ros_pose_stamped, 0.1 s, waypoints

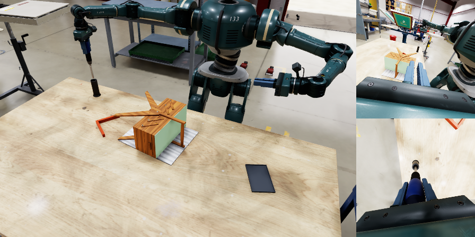R 309 -708 300, 0 0 -100, 98 21 0, 35. L 396 249 377, 0 -99 -13, -100 0 0, 9. Base. Camera 1320 324 860, -72 -33 -61, -42 91 1
right_pose: {position: {x: 0.3093, y: -0.7080, z: 0.3003}, orientation: {x: -0.629, y: -0.777, z: -0.001, w: 0.003}}
right_gripper: {position: 0.0346}
left_pose: {position: {x: 0.3963, y: 0.2488, z: 0.3769}, orientation: {x: 0.533, y: -0.531, z: 0.466, w: 0.466}}
left_gripper: {position: 0.0091}
base: {forward: 0.0000, left: 0.0000, turn_left: 0.000}

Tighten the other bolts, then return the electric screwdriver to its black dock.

right_pose: {position: {x: 0.3095, y: -0.7090, z: 0.2545}, orientation: {x: -0.632, y: -0.775, z: -0.001, w: 0.002}}
right_gripper: {position: 0.0011}
left_pose: {position: {x: 0.3961, y: 0.2491, z: 0.3762}, orientation: {x: 0.531, y: -0.531, z: 0.468, w: 0.467}}
left_gripper: {position: 0.0096}
base: {forward: 0.0000, left: -0.0001, turn_left: 0.000}
